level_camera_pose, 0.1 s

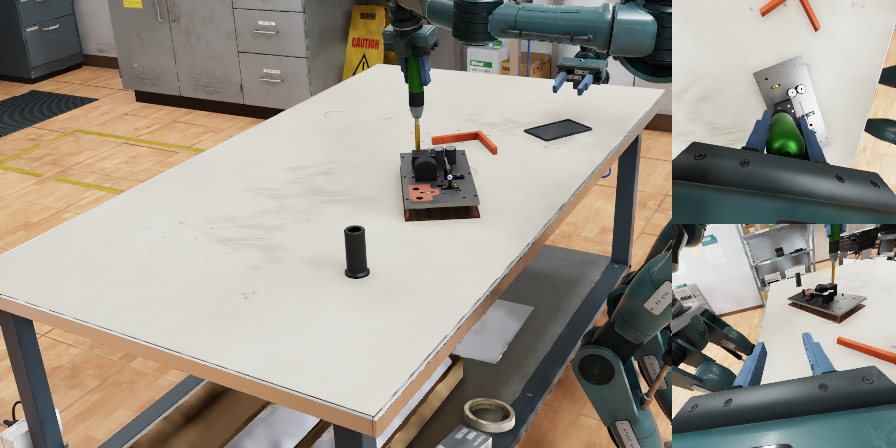R 526 633 2060, -52 21 -83, -84 -1 54, 51. L 143 522 1853, 15 97 21, 81 0 -58, 34. Base. Camera 776, -3 42 91, 100 7 0
R631658765448521417416499554051 L536631713515597521581500442034 B500500500

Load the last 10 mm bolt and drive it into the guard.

R632658765 L536631713515597521581500442000
